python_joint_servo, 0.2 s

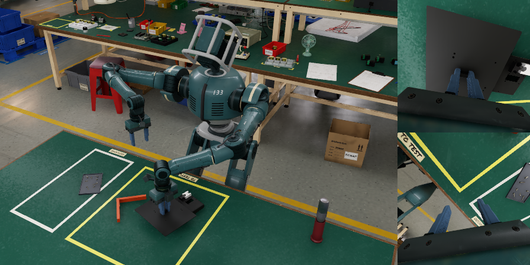R joints 114 68 -113 135 -84 84 -1, 320 -250 172, 0 0 -100, 91 -42 0, 60. L joints 83 9 -97 58 -92 80 -58, 562 44 61, 0 1 -100, -95 31 0, 18. Torso joints 350. Base. Camera 1550 766 1202, -74 -42 -53, -49 87 -1
right.servo_j([1.991, 1.195, -1.974, 2.351, -1.466, 1.460, -0.016])
right.gripper.move(0.060)
left.servo_j([1.449, 0.149, -1.697, 1.014, -1.606, 1.388, -1.009])
left.gripper.move(0.018)
torso.move(0.350)
base.move(0.000, 0.000, 0.000)

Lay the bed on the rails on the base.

right.servo_j([1.991, 1.196, -1.974, 2.352, -1.466, 1.460, -0.016])
left.servo_j([1.447, 0.150, -1.698, 1.016, -1.607, 1.387, -1.007])
left.gripper.move(0.000)
